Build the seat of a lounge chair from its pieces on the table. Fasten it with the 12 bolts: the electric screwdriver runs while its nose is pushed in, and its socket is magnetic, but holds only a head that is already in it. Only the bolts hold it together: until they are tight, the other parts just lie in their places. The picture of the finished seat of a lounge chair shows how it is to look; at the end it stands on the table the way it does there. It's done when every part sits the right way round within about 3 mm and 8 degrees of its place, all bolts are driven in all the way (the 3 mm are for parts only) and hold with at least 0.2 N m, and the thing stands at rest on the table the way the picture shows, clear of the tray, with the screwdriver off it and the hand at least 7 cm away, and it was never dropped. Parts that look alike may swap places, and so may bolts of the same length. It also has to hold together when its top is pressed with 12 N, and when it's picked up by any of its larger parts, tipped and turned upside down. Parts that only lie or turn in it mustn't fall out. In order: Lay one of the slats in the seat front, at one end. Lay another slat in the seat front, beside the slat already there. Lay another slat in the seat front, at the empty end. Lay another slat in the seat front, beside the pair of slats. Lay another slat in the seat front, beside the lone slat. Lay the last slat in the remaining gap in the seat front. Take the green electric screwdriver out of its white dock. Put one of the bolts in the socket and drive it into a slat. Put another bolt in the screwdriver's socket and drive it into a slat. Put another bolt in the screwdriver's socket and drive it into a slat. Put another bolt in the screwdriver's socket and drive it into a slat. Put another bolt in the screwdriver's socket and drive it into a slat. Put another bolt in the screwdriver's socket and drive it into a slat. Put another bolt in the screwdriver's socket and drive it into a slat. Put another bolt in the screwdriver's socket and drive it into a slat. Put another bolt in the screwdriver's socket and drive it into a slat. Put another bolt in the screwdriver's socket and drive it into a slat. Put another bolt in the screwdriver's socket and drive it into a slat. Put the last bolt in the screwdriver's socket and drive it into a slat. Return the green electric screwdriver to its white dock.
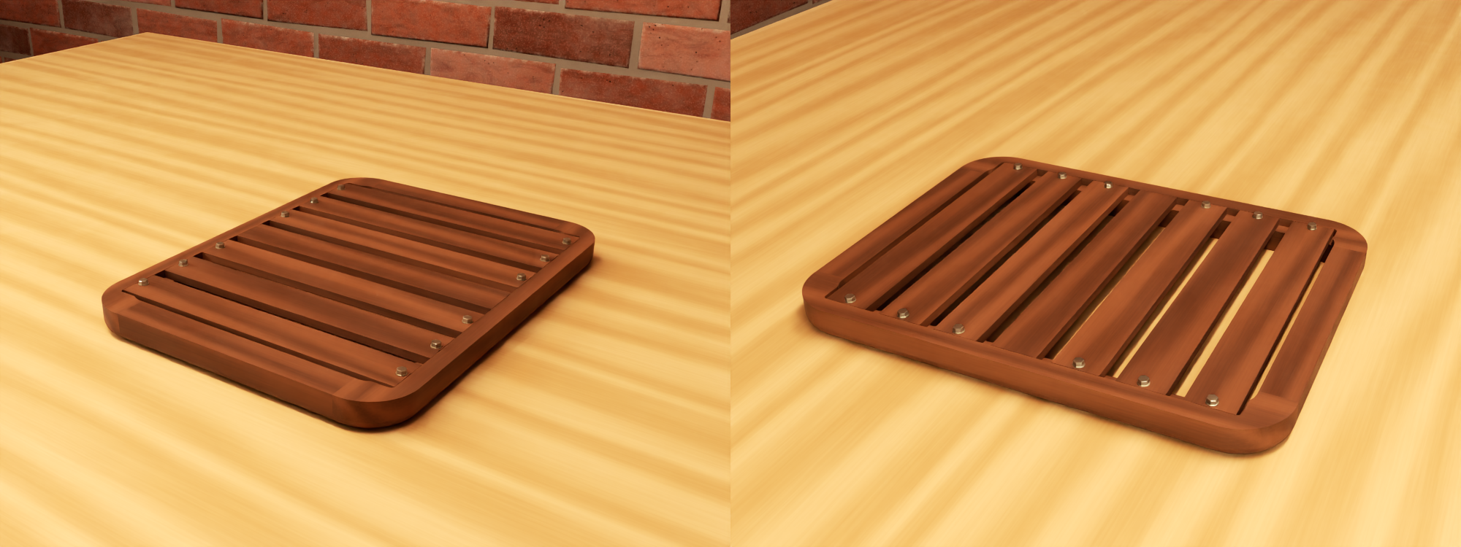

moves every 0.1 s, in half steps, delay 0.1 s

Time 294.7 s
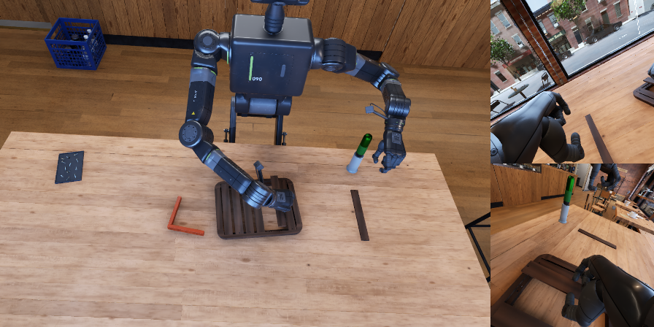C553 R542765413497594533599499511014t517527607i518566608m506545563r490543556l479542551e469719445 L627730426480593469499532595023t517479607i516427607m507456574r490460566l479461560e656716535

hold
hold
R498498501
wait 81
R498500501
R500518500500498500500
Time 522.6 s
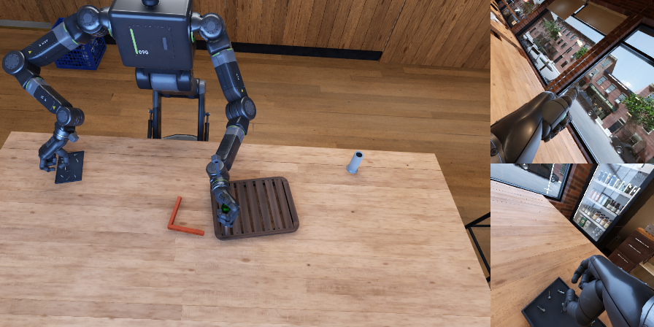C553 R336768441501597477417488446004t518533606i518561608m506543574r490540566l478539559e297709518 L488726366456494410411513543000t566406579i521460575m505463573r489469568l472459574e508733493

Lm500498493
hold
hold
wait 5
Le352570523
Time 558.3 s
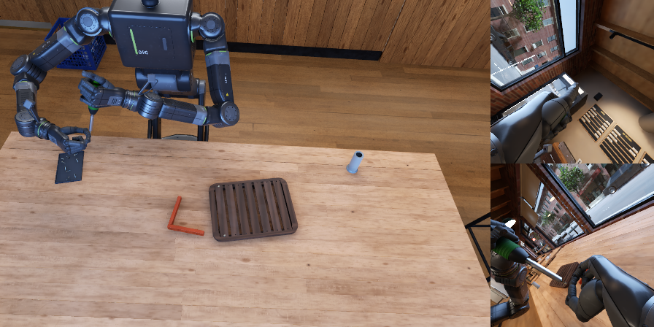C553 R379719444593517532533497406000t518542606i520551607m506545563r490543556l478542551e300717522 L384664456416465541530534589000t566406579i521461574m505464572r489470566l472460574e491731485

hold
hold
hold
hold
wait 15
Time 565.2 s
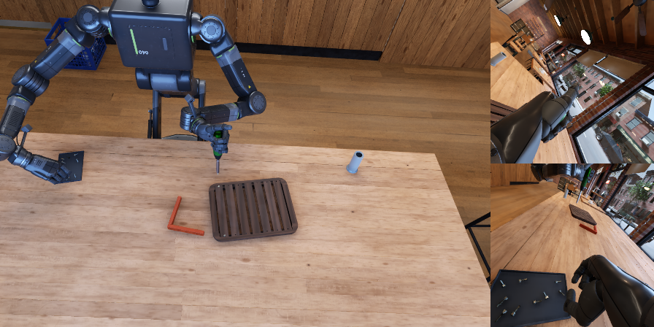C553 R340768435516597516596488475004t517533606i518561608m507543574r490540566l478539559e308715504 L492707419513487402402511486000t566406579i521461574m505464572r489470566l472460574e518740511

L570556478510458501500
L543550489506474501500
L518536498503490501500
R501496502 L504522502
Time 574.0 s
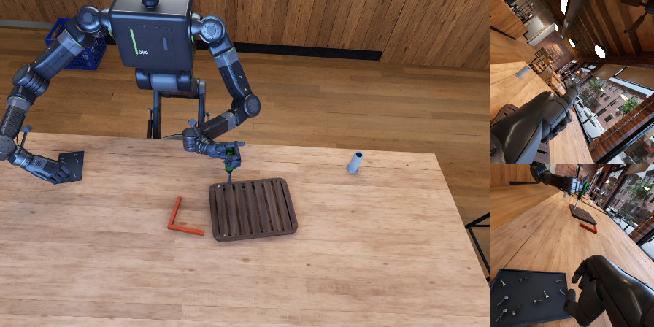C553 R340768435516597516596488474004t517533606i518561608m507543574r490540566l478539559e308715505 L502721415532492405406512468000t566406579i522461574m505464572r489470566l472460573e513742511

L497498499
L499498498
hold
L502498503m500498494
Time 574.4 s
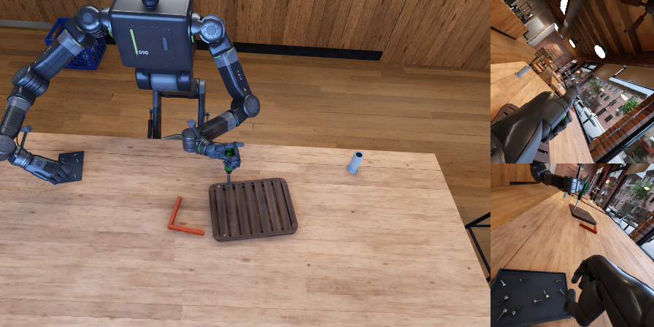C553 R340768435516597516596488474004t517533606i518561608m507543574r490540566l478539559e308715504 L501721415532492405406512468000t566406579i522461574m505464572r489470566l472460573e513742510

L502498503
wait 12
L501498502
L501506502
L501514502
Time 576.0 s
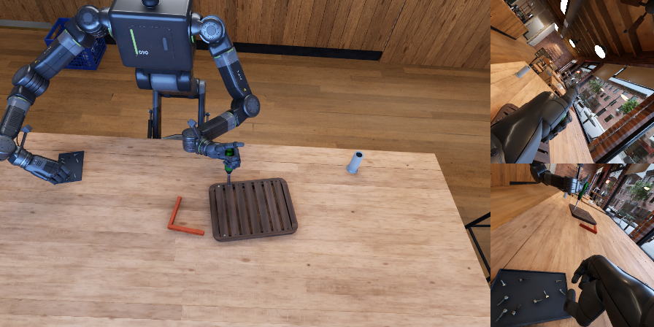C553 R340768435516597516596488474004t517533606i518561608m507543574r490540566l478539559e308715504 L501721415532492405406512468000t566406579i522461574m505464572r489470565l472460573e513742510

L501520502
L501518502
L501520502m500498493
hold
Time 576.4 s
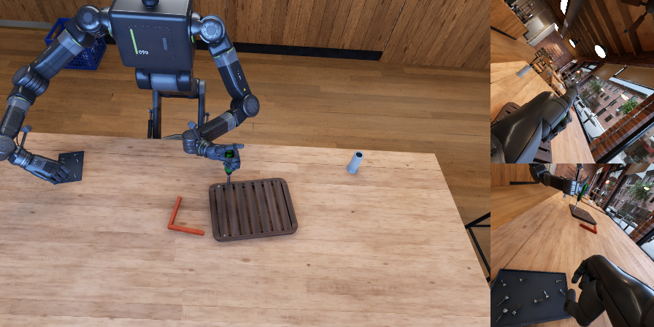C553 R340768436516597516596488474004t517533606i518561608m507543574r490540566l478539559e308715504 L501724415532492405406512468000t566406579i522461574m505464572r489470565l472460573e512743511

L503512501
hold
hold
L501512502
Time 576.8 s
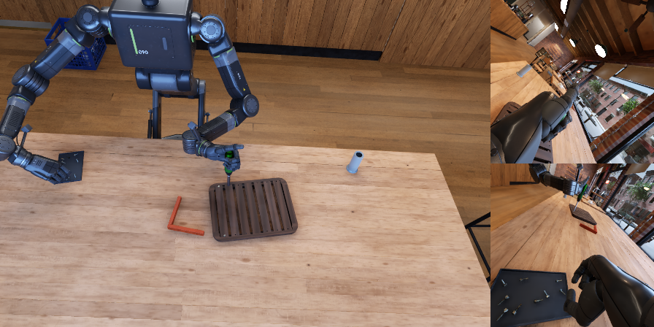C553 R340768436516597516596488474004t517533606i518561608m507543574r490540566l478539559e308715504 L501724415532493405406512468000t566406579i522461574m505464572r489470565l472460573e512743511

hold
hold
hold
hold
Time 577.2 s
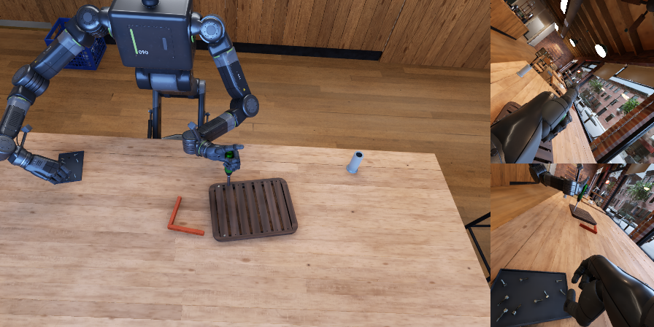C553 R340768436516597516596488474004t517533606i518561608m507543574r490540566l478539559e308715504 L501725415532493405406512468000t566406579i522461574m505464572r489470565l472460573e512743511

hold
L502512503
hold
hold
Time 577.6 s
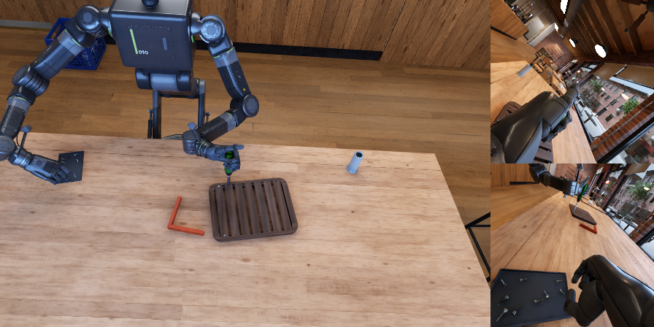C553 R340768435516597516596488474004t517533606i518561608m507543574r490540566l478539559e308715504 L501725415532493405406512468000t566406579i522461574m505464572r489470566l472460573e512743511

L501512502
hold
L501512502
hold
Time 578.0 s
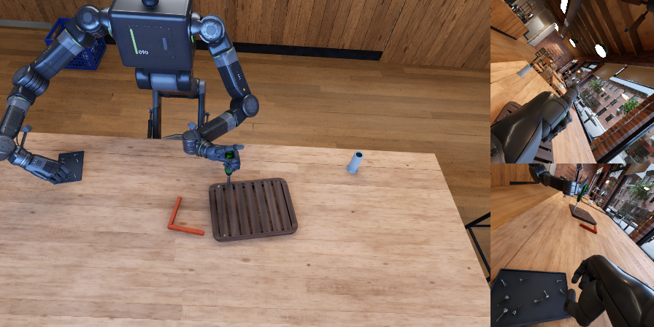C553 R340768436516597516596488474004t517533606i518561608m507543574r490540566l478539559e308715504 L501725415532493405406512468000t566406579i522461574m505464572r489470566l472460573e512743511

hold
hold
L501512502
hold
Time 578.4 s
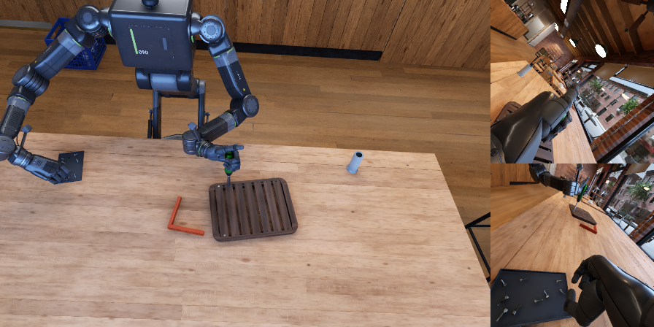C553 R340768435516597516596488474004t517533606i518561608m507543574r490540566l478539559e308715504 L501725415532493405406512468000t566406579i522461574m505464572r489470565l472460573e512743511

hold
hold
hold
L501512502
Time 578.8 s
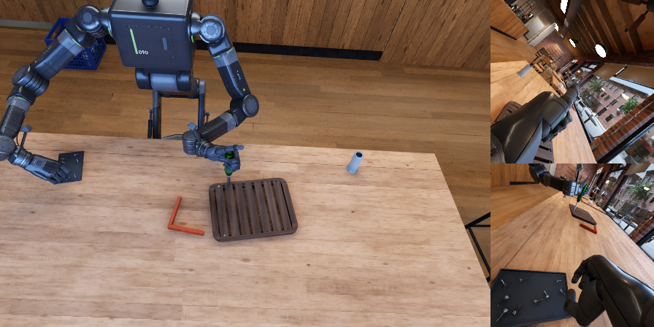C553 R340768435516597516596488474004t517533606i518561608m507543574r490540566l478539559e308715504 L501725415532493405406512468000t566406579i522461574m505464572r489470565l472460573e512743511

hold
hold
hold
hold
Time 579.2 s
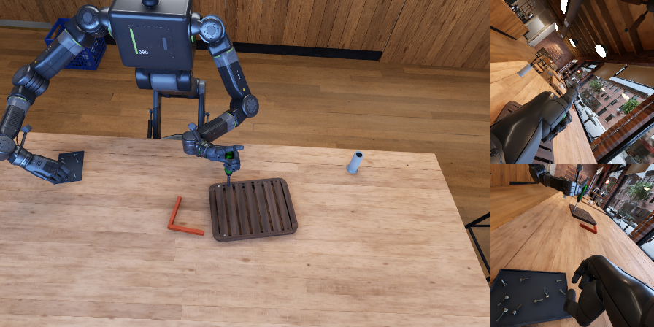C553 R340768436516597516596488474004t517533606i518561608m507543574r490540566l478539559e308715504 L501725415532493405406512468000t566406579i522461574m505464572r489470565l472460573e512743511

hold
L502512503
hold
hold
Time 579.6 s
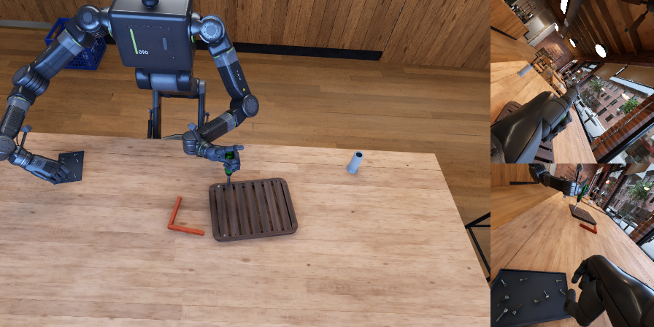C553 R340768435516597516596488474004t517533606i518561608m507543574r490540566l478539559e308715504 L501725415532493406406512467000t566406579i522461574m505464572r489470566l472459574e512744511

hold
Li500499494
hold
hold
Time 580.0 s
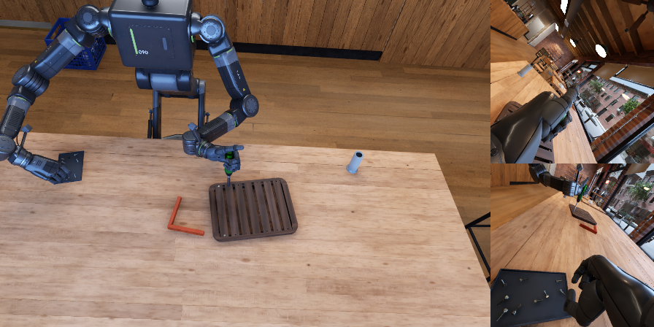C553 R340768436516597516596488474004t517533606i518561608m507543574r490540566l478539559e308715504 L501725415532493406406512467000t566406579i522461574m505464572r489470566l472460574e512743511

L501510502
hold
hold
hold
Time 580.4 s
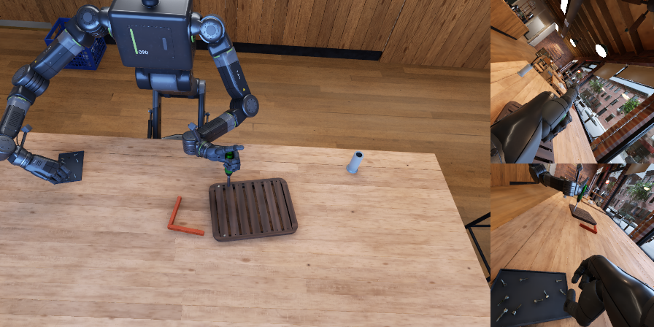C553 R340768435516597516596488474004t517533606i518561608m507543574r490540566l478539559e308715504 L501725415532493406406512467000t566406579i522461574m505464572r489470566l472460574e512743511

hold
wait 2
Le224608616
hold
hold
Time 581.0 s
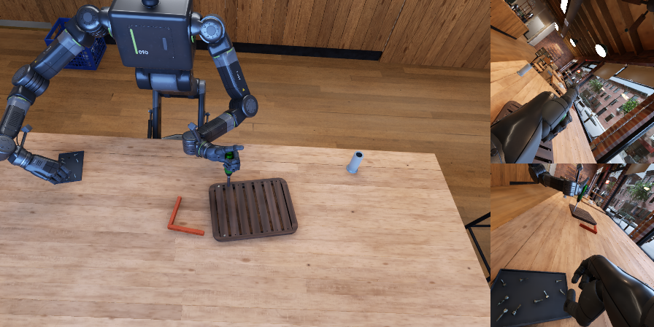C553 R341768435516597516596488474004t517533606i518561608m507543574r490540566l478539559e308715504 L498723413528491405405508471000t566406579i522462574m505464572r489470565l472460573e494753518

hold
L515518516
Lr499497493
hold
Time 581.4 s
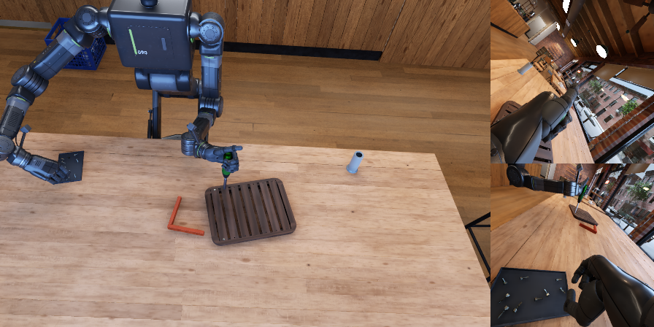C553 R340768435516597516596488474004t517533606i518561608m507543574r490540566l478539559e308715504 L500725414532490406406510467000t566406579i522461574m505465572r490471567l472460574e477757525

hold
Ll500500497
hold
hold
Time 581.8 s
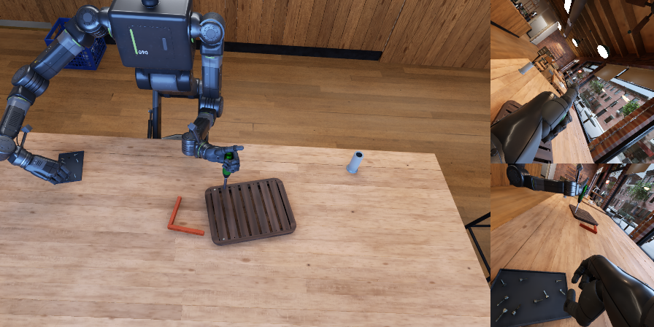C553 R340768435516597516596488474004t517533606i518561608m507543574r490540566l478539559e308715504 L501725414532490406406509467000t566406579i522461574m505465572r490471566l472460574e477757525

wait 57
L504510507
L504506507e514502507
L507502507506502498500e525500505
L519502511505502504500e536500508
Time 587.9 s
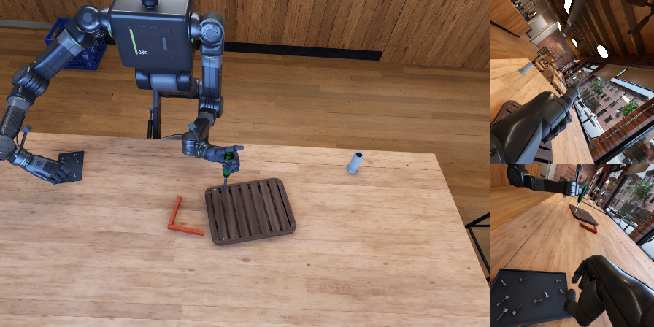C553 R340768435516597516596488474004t517533606i518561608m507543574r490540566l478539559e308715504 L501725414532490406406509467000t566406579i522461574m505465572r490471566l472460574e478757525

L533504517500502512500e545500511
L544508524497500521500e549500513
R502498503 L552512525496500527500e551500517
R502502503 L555516526495502529500l500500497e554498520
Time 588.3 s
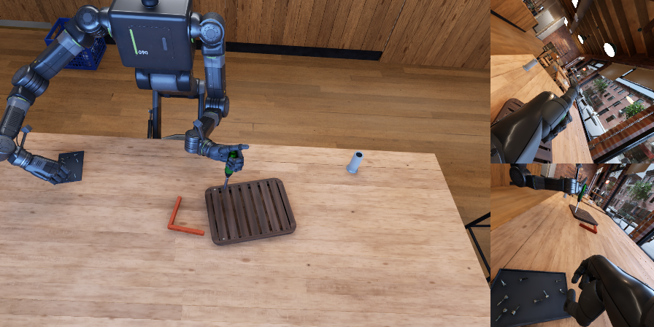C553 R340768435516597516596488474004t517533606i518561608m507543574r490540566l478539559e308715505 L507725417534490407406495466000t566406579i522461574m505465572r490471566l472460574e486756525

R502508503500498500500 L557518525495502529500e555498522
R503512505500496500500 L558522527495502529500e552498525
R503514505500496500500 L551522524496502527500
R502514506500496500500 L531514515r499497494
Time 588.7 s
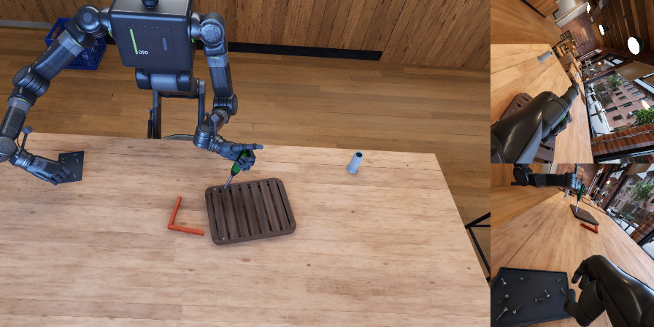C553 R340770436516597516596488476004t517533606i518561608m507543574r490540566l478539559e309716504 L518728421536490407409473468000t566406579i522461574m505465572r489471565l472461573e494756528

R502514506500496500500 L512504507502502503500
R503514505500494500500 L503494501
R503514505 L500486500
R502510503500496500500 L500476500
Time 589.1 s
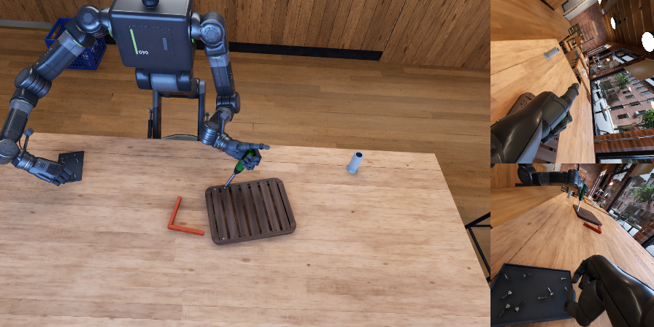C553 R341773437516597517597488479004t517533606i518561608m507543574r490540566l478539559e310717504 L521728422536492407411468468000t566406579i522461574m505465571r489471565l472461573e495756529

R502508503 L501466502
R501512502 L502458503
R501518502 L504456502
R501518502 L503460501
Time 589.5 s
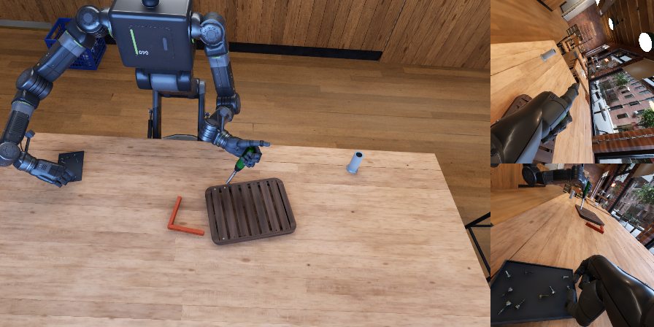C553 R341776437516597517597488480004t517533606i518561608m507543574r490540566l478539559e312718503 L521722422535492407410469469000t566406579i522462574m505465571r489471565l472460573e495755526

R501514502 L503472501
R501508502 L501484502
Le508498497
Rt500499502
